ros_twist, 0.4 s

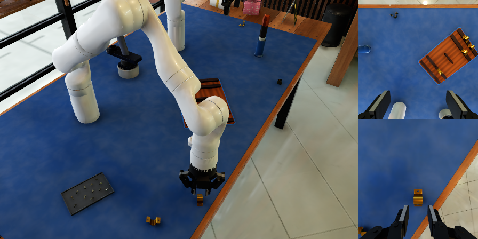R 651 -417 828, 0 0 -100, 87 50 0, 32. L 415 198 1113, 0 0 -100, 0 -100 0, 85. Camera 875 -877 1617, -40 60 -70, 83 55 0

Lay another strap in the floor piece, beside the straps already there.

right_twist: {linear: {x: -0.003, y: 0.003, z: -0.045}, angular: {x: 0.00, y: 0.00, z: 0.00}}
right_gripper: {position: 0.032}
left_twist: {linear: {x: 0.000, y: 0.000, z: 0.000}, angular: {x: 0.00, y: 0.00, z: 0.00}}
left_gripper: {position: 0.085}
